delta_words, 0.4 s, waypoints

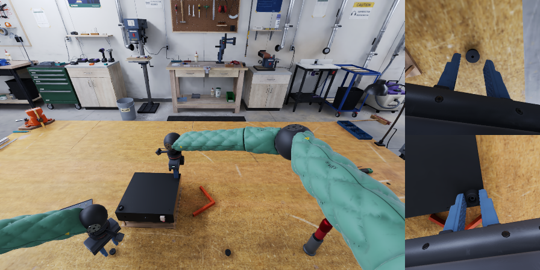R -135 677 667, 0 100 1, 1 -1 100, 22. L -370 768 347, -1 100 1, -51 0 -86, 37. Camera 1568, 0 54 84, 100 0 0

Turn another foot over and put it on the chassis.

R near 1 close 22 L down 23 near 1
